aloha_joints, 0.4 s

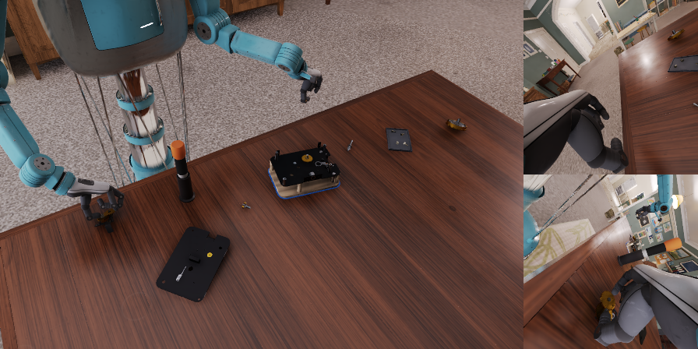R joints 9 31 -32 63 99 -37 -123, 386 -246 780, 41 4 -91, 12 99 10, 23, tips 16 20 107, 17 72 108, 6 45 65. L joints 11 3 25 81 -40 -84 91, 348 499 875, 10 6 -99, 38 -92 -2, 25, tips 16 -19 106, 16 -74 108, 6 -44 74. Torso joints 484. Base. Camera 1234 -282 1698, -58 38 -72, 54 84 0
[0.189, 0.044, 0.444, 1.416, -0.692, -1.458, 1.591, 0.26, 0.016, -0.019, 0.106, 0.016, -0.074, 0.108, 0.006, -0.044, 0.074, 0.152, 0.547, -0.557, 1.092, 1.725, -0.652, -2.151, 0.24, 0.016, 0.020, 0.107, 0.017, 0.072, 0.108, 0.006, 0.045, 0.065, 0.484, 0.000, 0.000, 0.000]

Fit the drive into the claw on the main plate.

[0.189, 0.044, 0.444, 1.416, -0.691, -1.459, 1.591, 0.26, 0.016, -0.018, 0.107, 0.016, -0.075, 0.108, 0.006, -0.044, 0.074, 0.315, 0.578, -0.698, 1.054, 1.597, -0.802, -1.786, 0.08, 0.017, 0.029, 0.104, 0.018, 0.063, 0.105, 0.006, 0.045, 0.063, 0.484, 0.000, 0.000, 0.000]
